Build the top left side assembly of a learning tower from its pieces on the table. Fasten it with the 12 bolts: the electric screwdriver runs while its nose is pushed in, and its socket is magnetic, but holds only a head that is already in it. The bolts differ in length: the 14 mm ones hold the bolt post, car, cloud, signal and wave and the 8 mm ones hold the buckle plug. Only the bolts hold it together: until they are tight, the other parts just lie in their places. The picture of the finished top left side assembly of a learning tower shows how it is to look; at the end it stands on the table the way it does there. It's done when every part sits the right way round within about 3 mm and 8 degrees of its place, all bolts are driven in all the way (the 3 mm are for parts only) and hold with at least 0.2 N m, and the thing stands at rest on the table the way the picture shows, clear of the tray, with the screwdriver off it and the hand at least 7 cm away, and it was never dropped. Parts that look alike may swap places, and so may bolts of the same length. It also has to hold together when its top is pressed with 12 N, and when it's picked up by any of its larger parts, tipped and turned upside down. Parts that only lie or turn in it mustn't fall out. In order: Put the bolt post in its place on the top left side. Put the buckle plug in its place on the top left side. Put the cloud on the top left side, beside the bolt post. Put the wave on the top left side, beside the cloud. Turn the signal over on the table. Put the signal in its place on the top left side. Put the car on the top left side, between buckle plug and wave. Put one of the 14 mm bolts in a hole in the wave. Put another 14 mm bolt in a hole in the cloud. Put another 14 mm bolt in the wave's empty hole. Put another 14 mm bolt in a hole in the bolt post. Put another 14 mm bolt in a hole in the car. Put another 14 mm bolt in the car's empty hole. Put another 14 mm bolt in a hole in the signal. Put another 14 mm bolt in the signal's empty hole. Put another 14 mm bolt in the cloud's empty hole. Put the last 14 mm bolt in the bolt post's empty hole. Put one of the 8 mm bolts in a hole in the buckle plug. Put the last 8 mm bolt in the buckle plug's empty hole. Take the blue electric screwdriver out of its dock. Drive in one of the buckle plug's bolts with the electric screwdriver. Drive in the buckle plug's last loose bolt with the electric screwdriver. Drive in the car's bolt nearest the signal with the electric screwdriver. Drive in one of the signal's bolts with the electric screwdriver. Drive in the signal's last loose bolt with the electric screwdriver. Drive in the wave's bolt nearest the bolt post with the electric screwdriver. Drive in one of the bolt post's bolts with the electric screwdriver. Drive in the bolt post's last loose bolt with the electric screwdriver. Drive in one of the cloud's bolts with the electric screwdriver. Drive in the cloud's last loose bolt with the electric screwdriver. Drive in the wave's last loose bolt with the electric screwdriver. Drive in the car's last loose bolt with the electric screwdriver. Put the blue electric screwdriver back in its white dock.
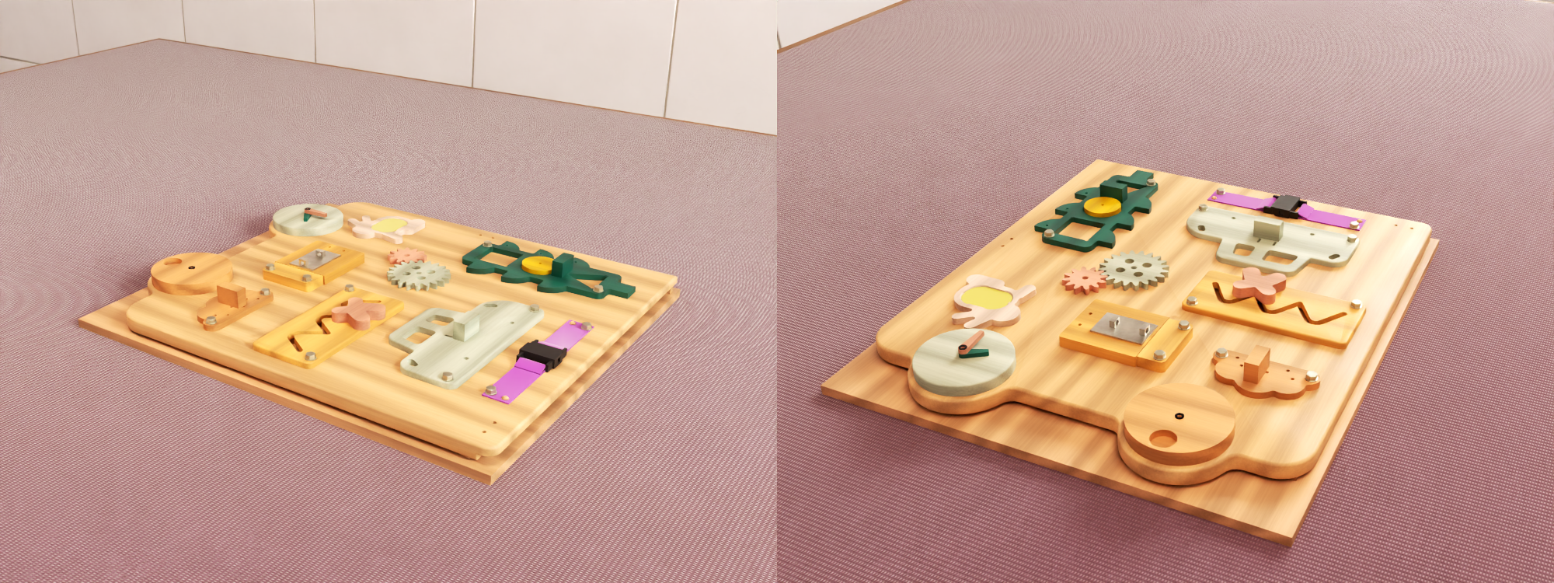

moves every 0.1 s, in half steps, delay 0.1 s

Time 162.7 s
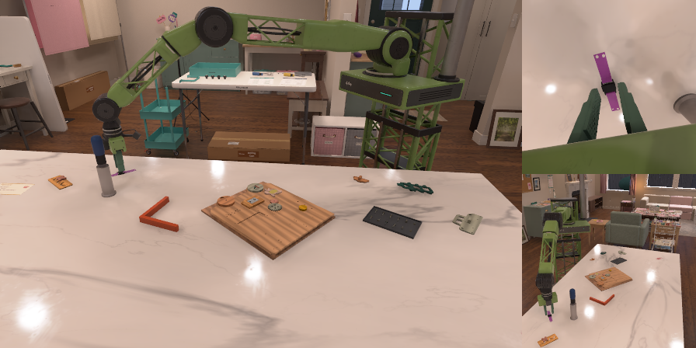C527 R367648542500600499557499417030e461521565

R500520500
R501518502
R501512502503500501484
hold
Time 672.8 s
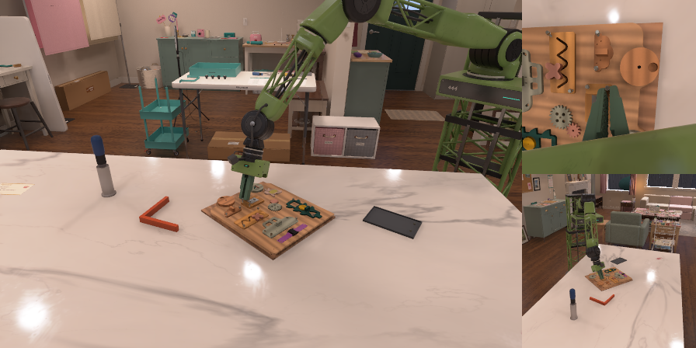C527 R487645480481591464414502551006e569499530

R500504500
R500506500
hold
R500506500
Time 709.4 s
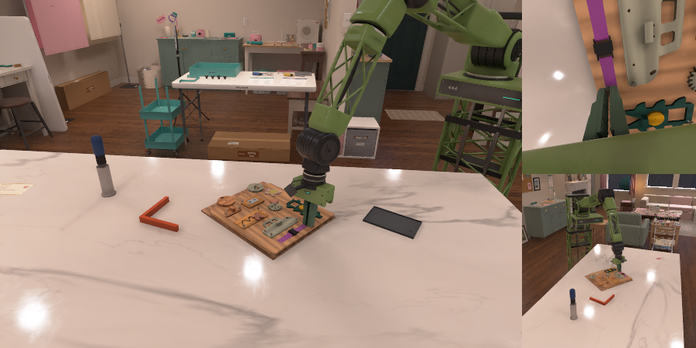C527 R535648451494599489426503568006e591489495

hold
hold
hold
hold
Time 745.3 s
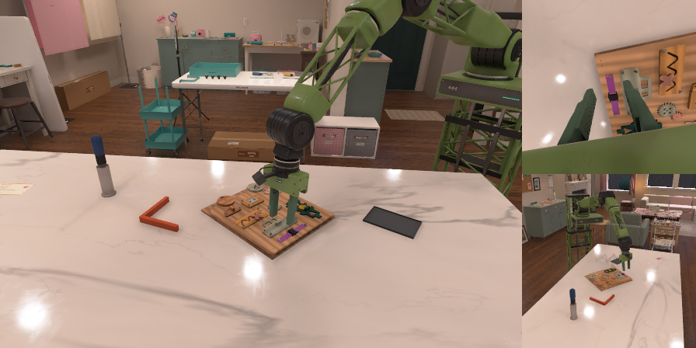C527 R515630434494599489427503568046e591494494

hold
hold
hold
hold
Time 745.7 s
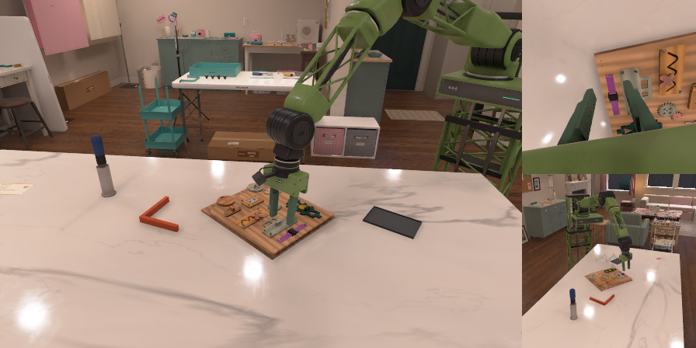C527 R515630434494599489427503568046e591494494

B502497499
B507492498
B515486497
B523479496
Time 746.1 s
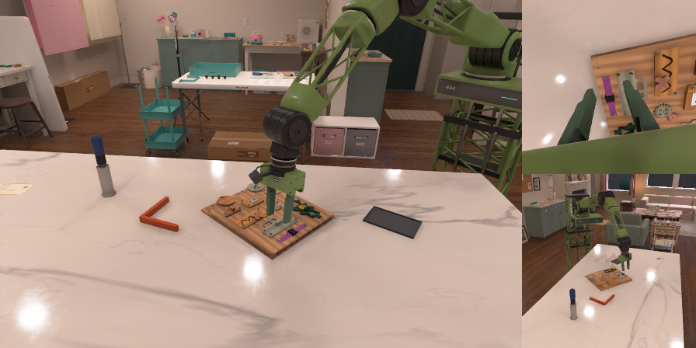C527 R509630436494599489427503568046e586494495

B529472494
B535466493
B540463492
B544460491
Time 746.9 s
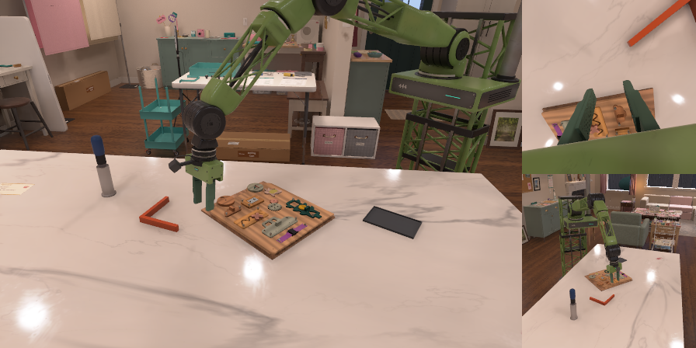C527 R452630454494599489431503572046e532494508

B549457491
B547460491
B544464491
B539468492
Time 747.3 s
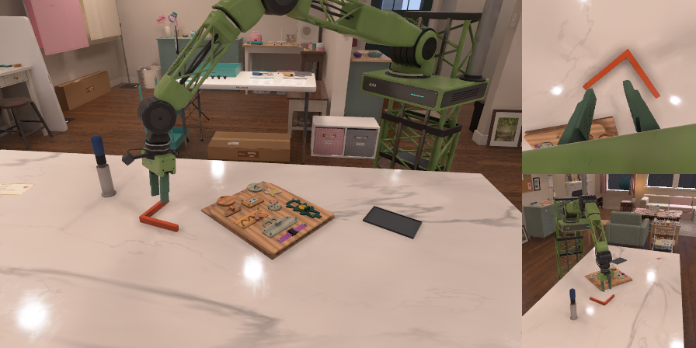C527 R421631463493599489433503574046e502494516

B533472494
B527478495
B520484496
B513490497
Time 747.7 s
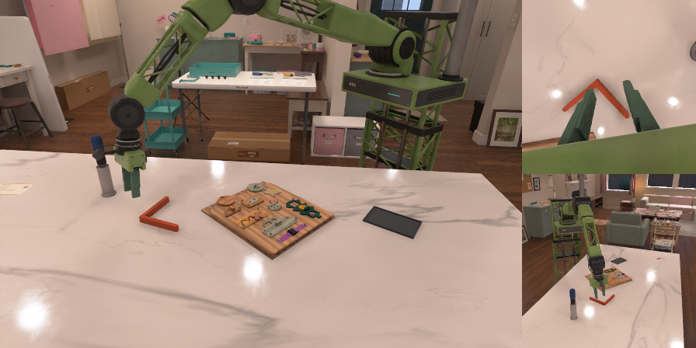C527 R403631469493599490434503575046e484494520

hold
R502500499
hold
hold
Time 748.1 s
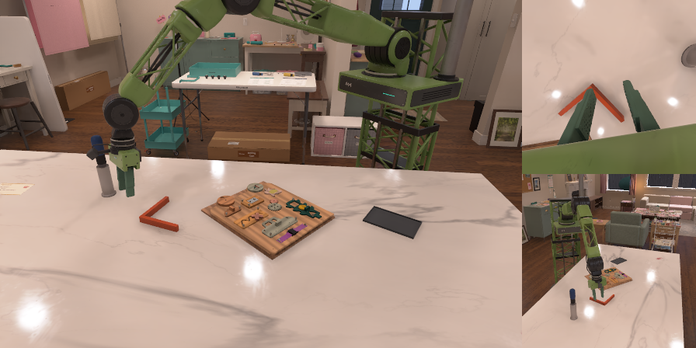C527 R401630470493599490434503575046e483494521

hold
hold
hold
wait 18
R502494506
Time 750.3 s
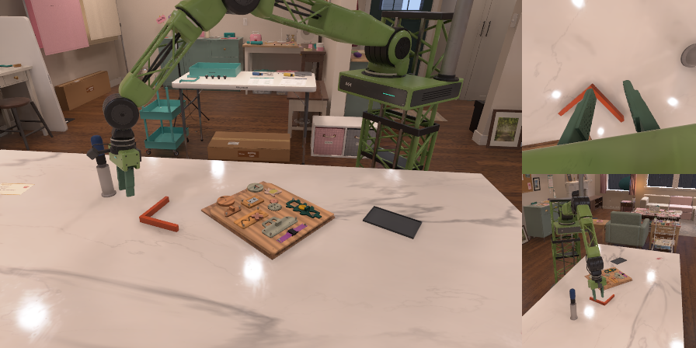C527 R401630470493599490434503575046e483494521

R502482518501502497500
R505464535504502495500
R507444553507504493500
R509428567506506491500
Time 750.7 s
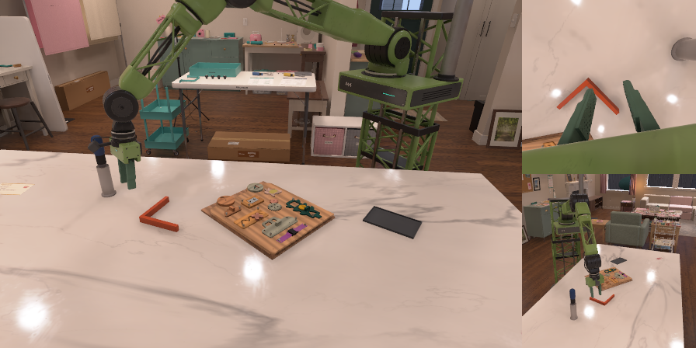C527 R402623477496600492436503576046e483486525

R505422579505506489500
R497424582508506490500
R488428575508506490500
R471434565507506493500
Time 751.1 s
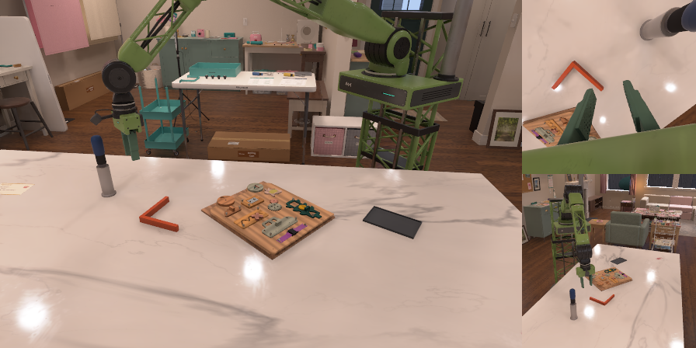C527 R402607494502600497440504580046e483473535

R451442557506506494500
R430456540505506497500
R410470524504506502500
R404486511503504505500
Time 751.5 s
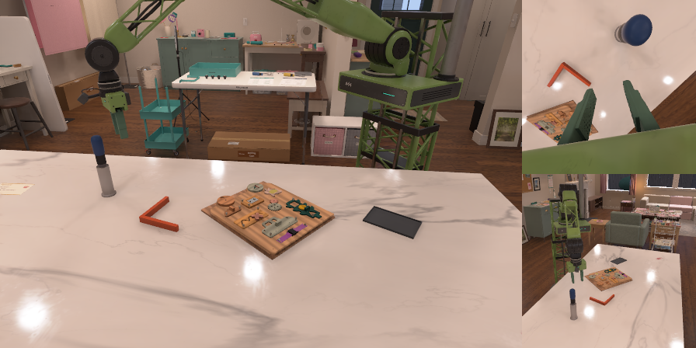C527 R387596503504600500443503582046e478477542

R411500504502504506500
R430506499
R453504498501502504500
R473502499
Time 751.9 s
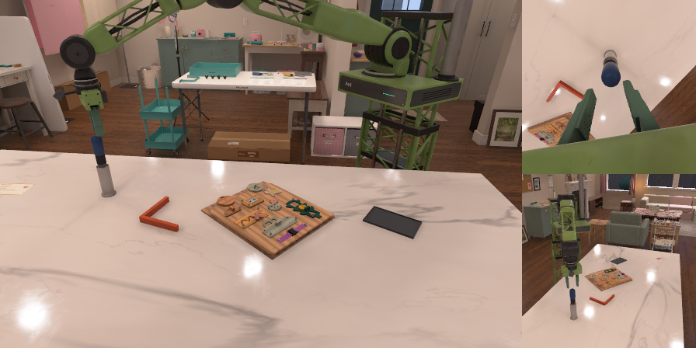C527 R372596504501600501445500584046e472493543

R490500499499500503500
R497502499
hold
hold
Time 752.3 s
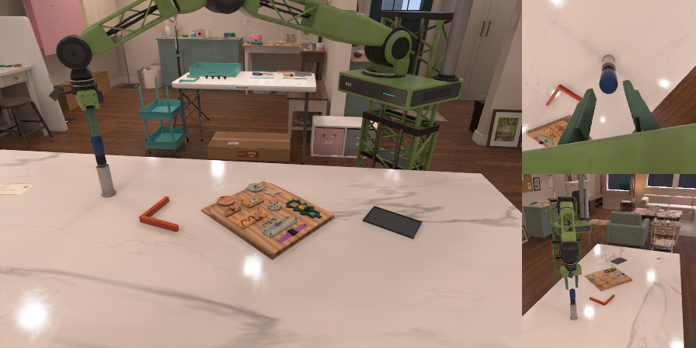C527 R371596504500600500445500584046e472494543

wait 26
R500504500
R500508500
R500520500
R501532502
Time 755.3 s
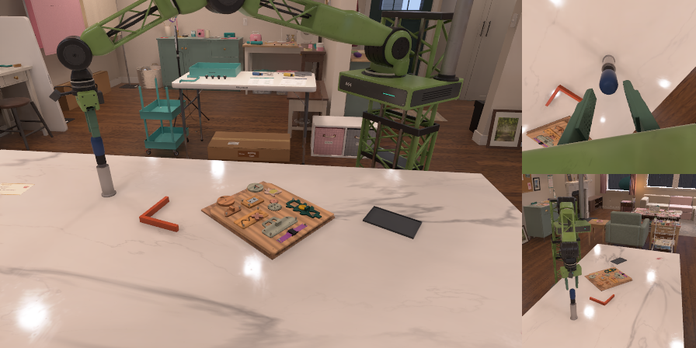C527 R371597504500600500445500584046e472495543

R501542502
R500544500
R500542500
R500540500
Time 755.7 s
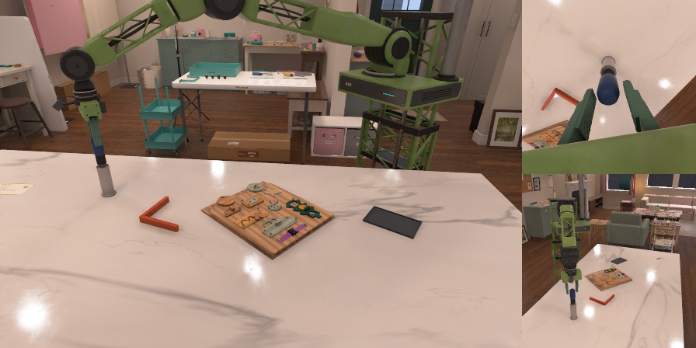C527 R371606504500600501445500584046e470500543

R500532500
R499522498
R499508498
hold
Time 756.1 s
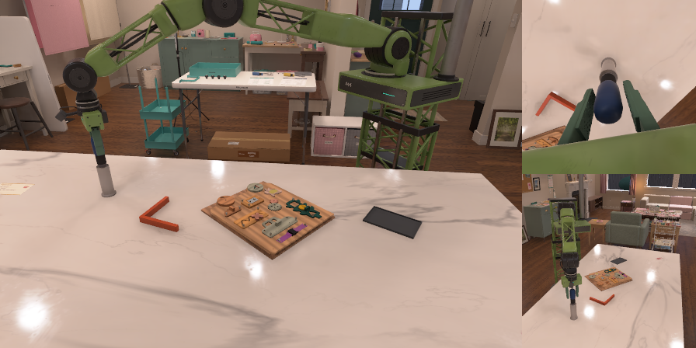C527 R371612504500600501445500584046e470504542

R500500500498500501480
hold
R500500500
hold
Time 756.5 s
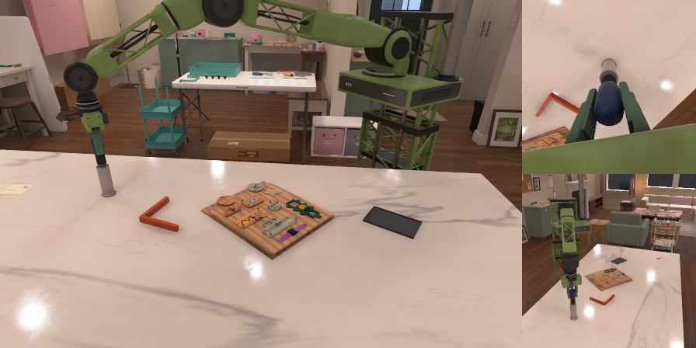C527 R371613504500600500445500584034e470503542

hold
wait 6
R500494500
R501486502
R501466502
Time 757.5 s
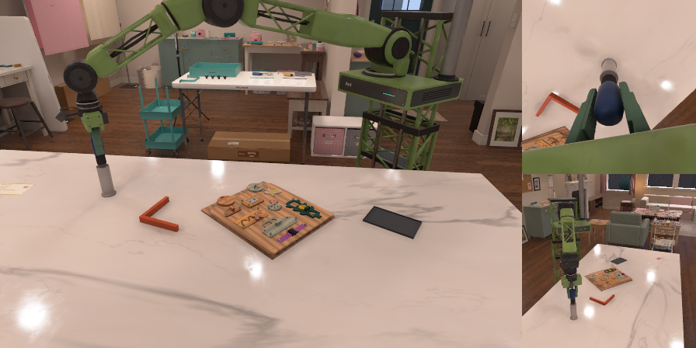C527 R371612504500600500445500584034e470502542

R498446501
R497436499
R499432498
R502430499
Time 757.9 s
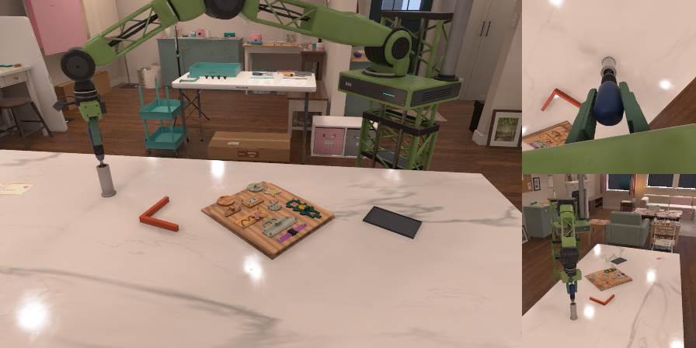C527 R370601504500600500445500584034e472495543

R502432499
R500446500
R500460500
R500470500
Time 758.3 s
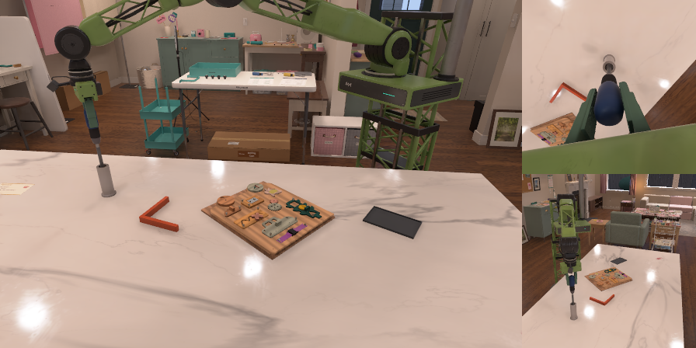C527 R371588504500600500445500584034e473488544

R500470500
R501472502
R501476502
R501484502
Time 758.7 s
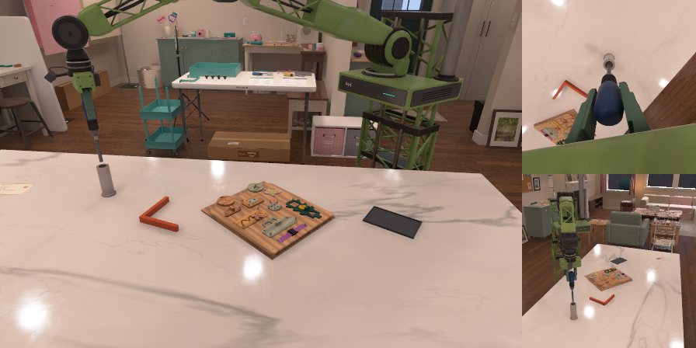C527 R371582504500600500445500584034e474485544

hold
hold
hold
hold
B499500501
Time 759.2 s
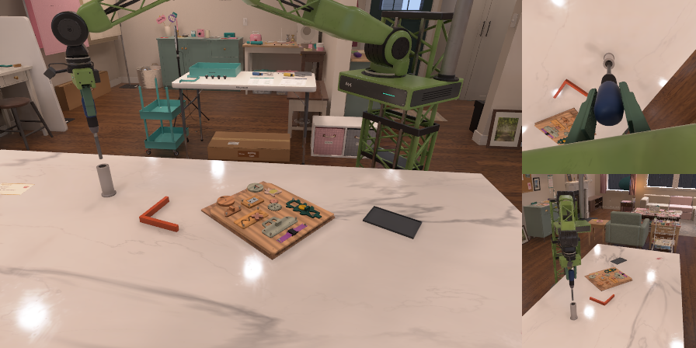C527 R371581504500600500445500584034e475484544

B493505508
B482514521
R504496495 B472522532
B471525535
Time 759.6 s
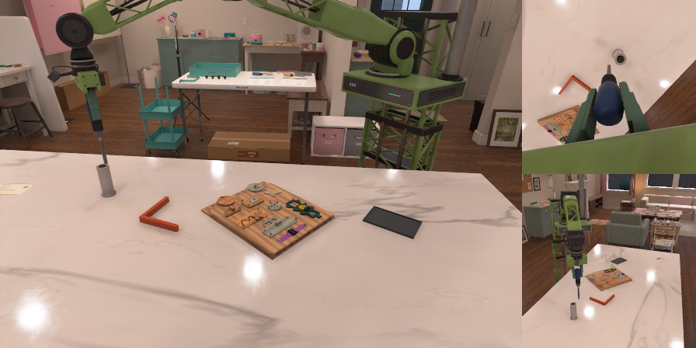C527 R386581488500600500441500580034e487485534

B478520527
B490509513
hold
hold
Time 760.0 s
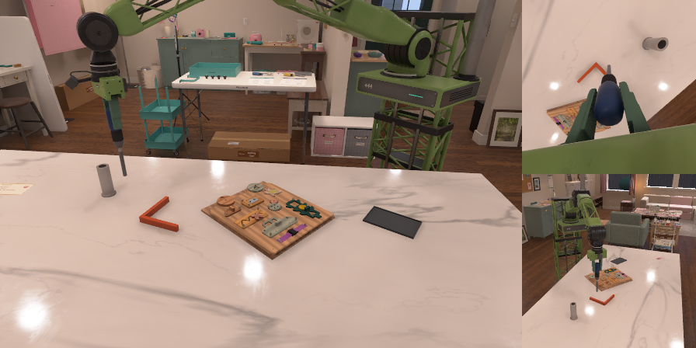C527 R400581474500600500437500577034e499484525

hold
hold
hold
hold
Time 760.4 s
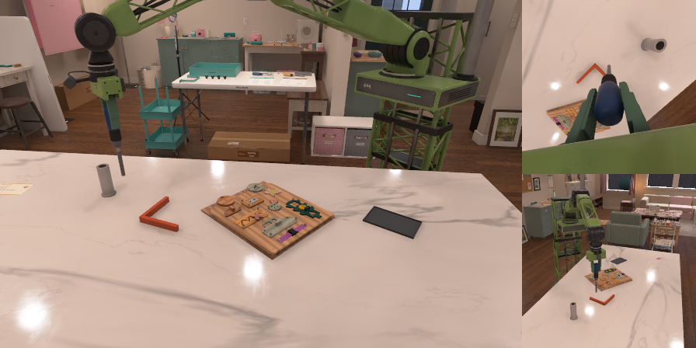C527 R400581474500600500437500577034e499485525

hold
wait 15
R508500497
R519500492
R538502484502498499500
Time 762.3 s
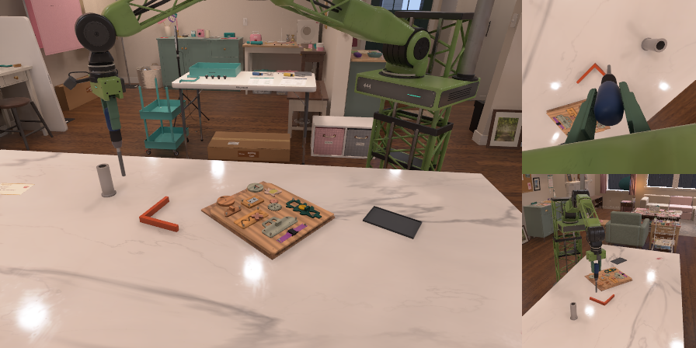C527 R401581474500600500437500577034e500483525

R556504479502498496500
R572506471502498496500
R585508465502496496500
R594508461502496496500
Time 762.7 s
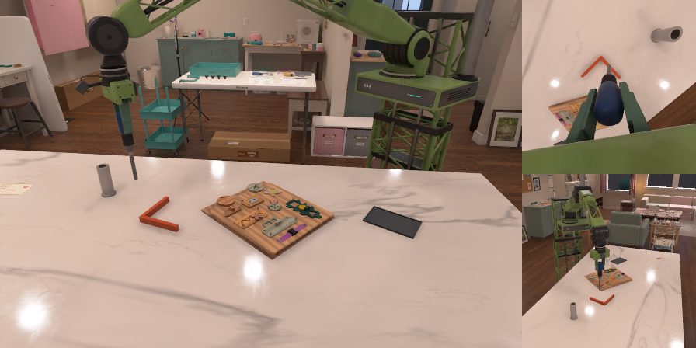C527 R414583468502600501435500576034e507473520

R599510460502496496500
R598510463502496499500
R596510464502494499500
R596510464502494499500
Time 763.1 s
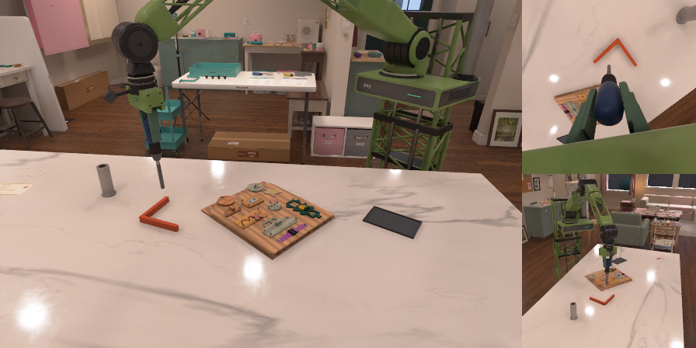C527 R435586460503600502433500574034e517462513

R594512464502494499500
R595510462502494499500
R598508463499494498500
R600510466500494500500
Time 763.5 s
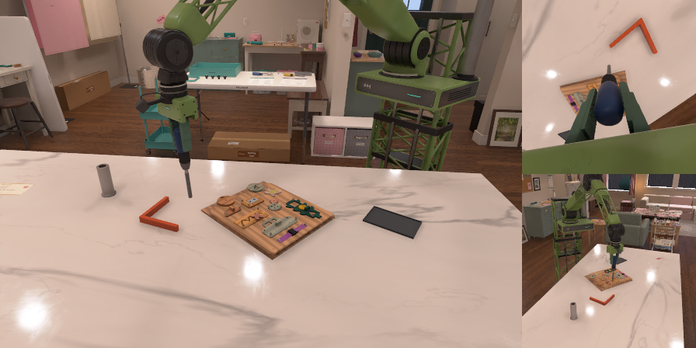C527 R456589451503600503429500571034e528454506

R601512468500494500500
R600514466500494500500
R601514468498494501500
R603514467498492501500
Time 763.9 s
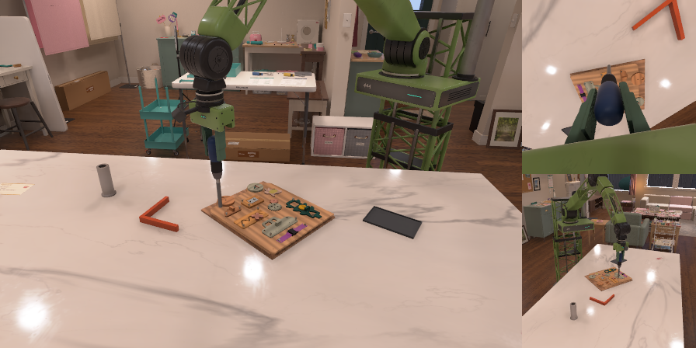C527 R478592444502600503426499567034e539448499

R603514467498492501500
R601516471498492501500
R596520474498492501500
R584526477498494501500
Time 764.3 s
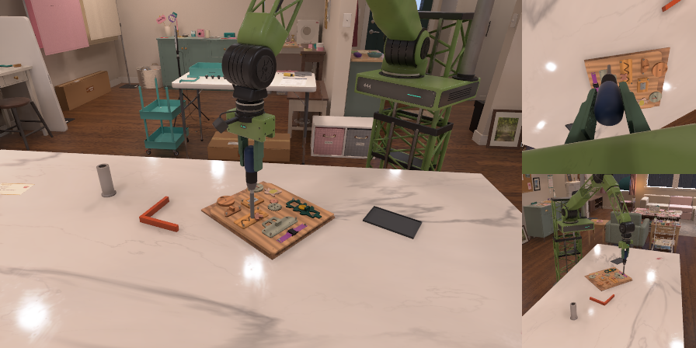C527 R501596437500600502422499563034e551444491

R567530481498494501500
R541526489
R522516497499498498500
R508506502
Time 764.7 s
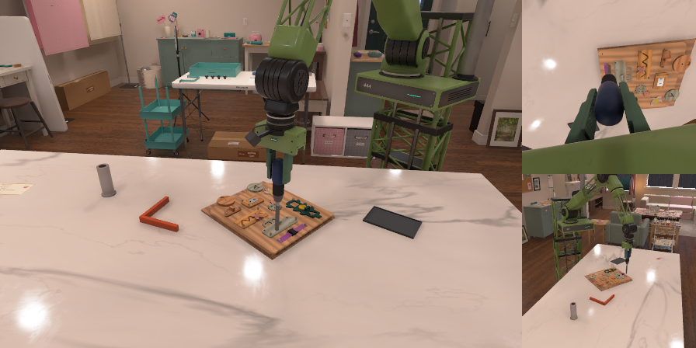C527 R513602434500600501420499560034e555445487

hold
R500500500
hold
R500498500
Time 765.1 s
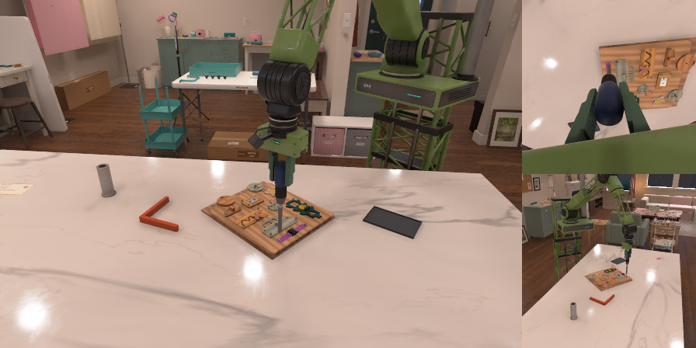C527 R514603434500600500420500560034e555445487

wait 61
R500494500
R502486499
R500482500
R498482501
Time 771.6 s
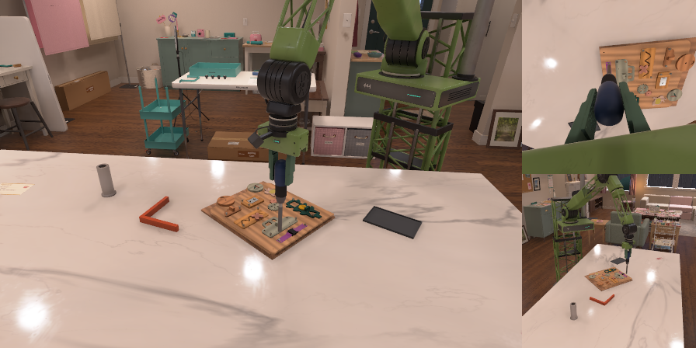C527 R514601434500600500420500560034e556444487

R497488499
hold
hold
hold
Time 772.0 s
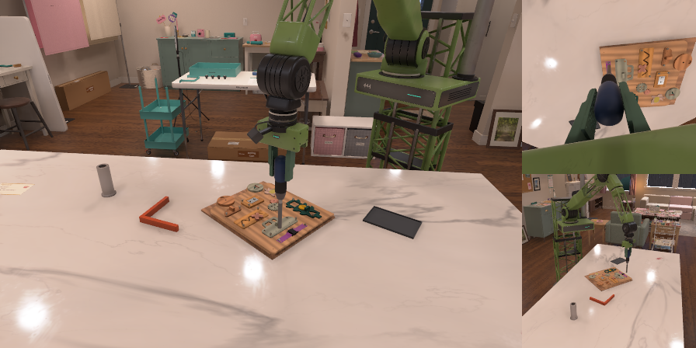C527 R513599434500600500420500560034e556443488

hold
hold
B494506508
B484515522
B475524534
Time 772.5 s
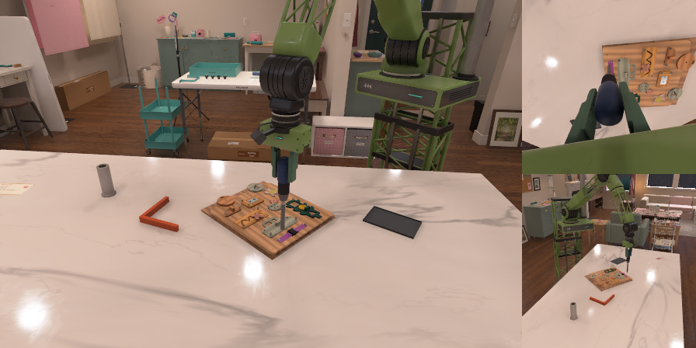C527 R522599430501600500418501558034e563443485

B475526536
B482520526
hold
hold
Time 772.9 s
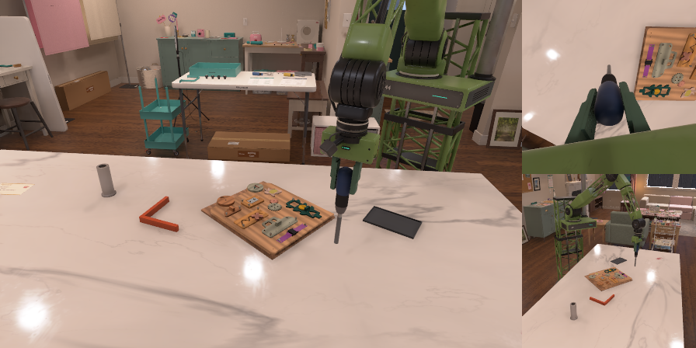C527 R549599417500600501414499551034e585443476

hold
hold
hold
hold
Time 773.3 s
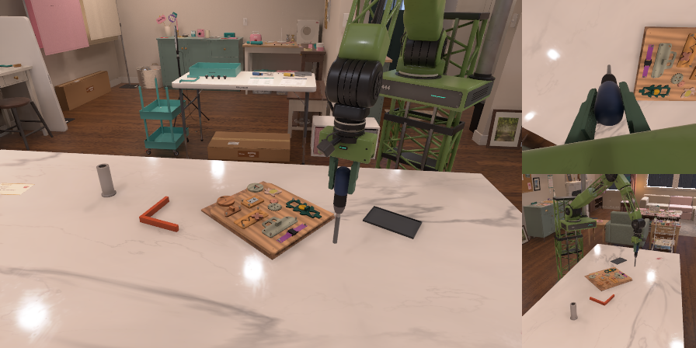C527 R547599418500600500414500551034e584443476

hold
hold
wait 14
R494498499503500501500
R487500499504500499500
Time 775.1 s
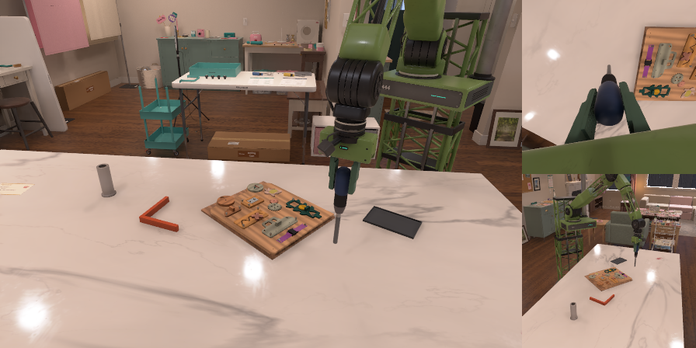C527 R547599418500600501414499551034e584443476

R473506496510502501500
R459512496518502502500
R444518492527502504500
R432522488532504508500
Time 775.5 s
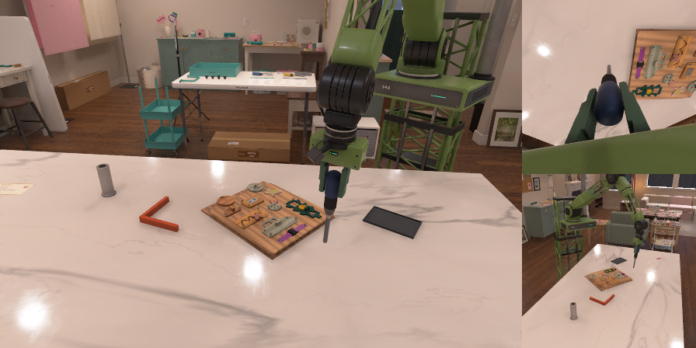C527 R538602417499599514415492552034e580452472

R431526486538506513500
R434530484540506516500
R443530487537506519500
R455528494529506519500
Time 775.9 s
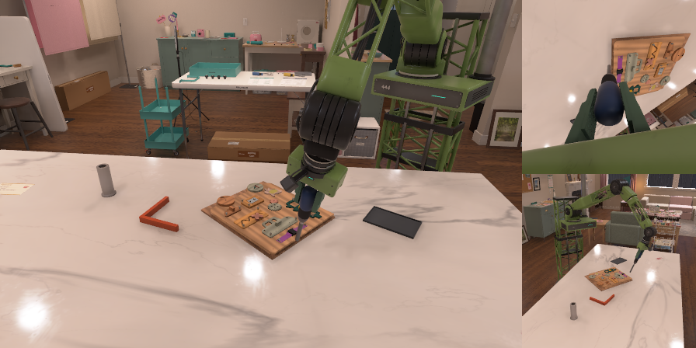C527 R524608414491591541419469550034e576474462

R471520496522504514500
R481512496514502510500
R489506498
R497500499503500501500
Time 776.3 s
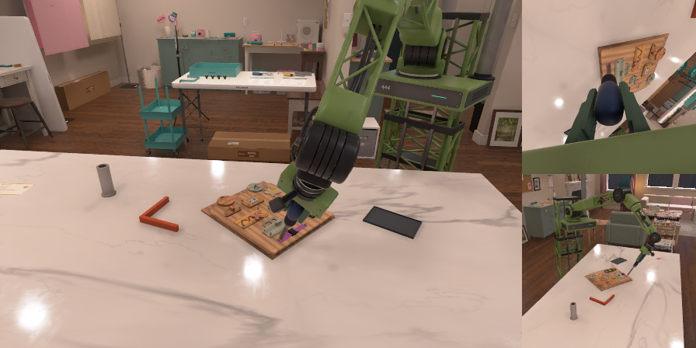C527 R519611414485585551423458548034e575484458

hold
hold
hold
hold
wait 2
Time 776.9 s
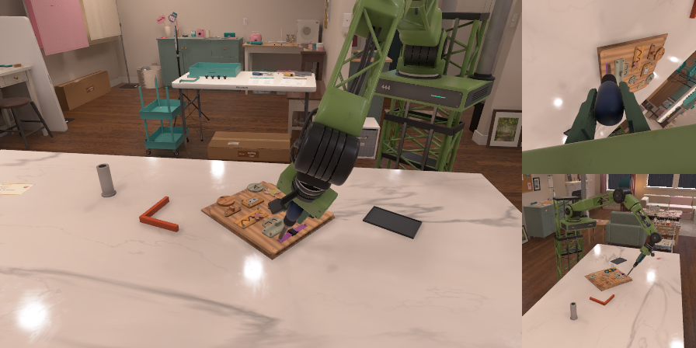C527 R519611414486584552423458548034e575485458

hold
R500498500501500502500
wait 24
R498502501
R498508504
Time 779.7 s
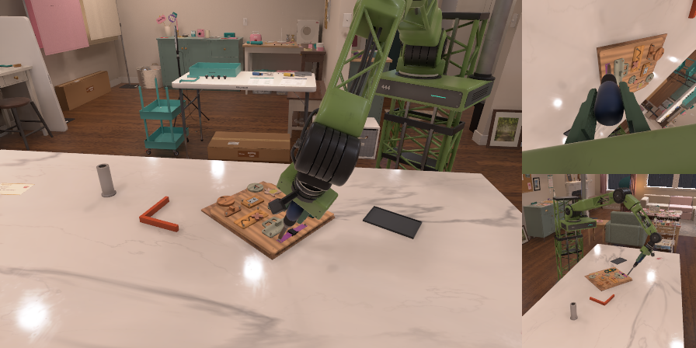C527 R519611414485584552423457548034e575485458

R499510506
R499508506
R498506504
hold
